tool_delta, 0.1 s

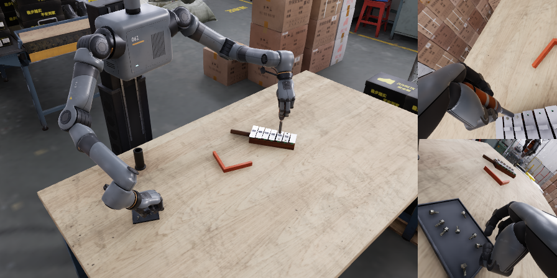R -214 970 875, 5 99 10, 77 -11 63, 3, tips 17 32 108, 25 60 109, 6 44 75, -13 40 67. L 310 802 1290, 4 100 1, -7 -1 100, 22, tips 16 -27 123, 25 -65 124, 6 -65 125, -14 -43 56. Base. Camera 991, 0 59 81, 100 1 0

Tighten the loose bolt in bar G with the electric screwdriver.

R500500500500500500499t500500500i500500500m500500499r500500500 L501501502500500500485t504469488i500514495m499516493r500500500 B500500500
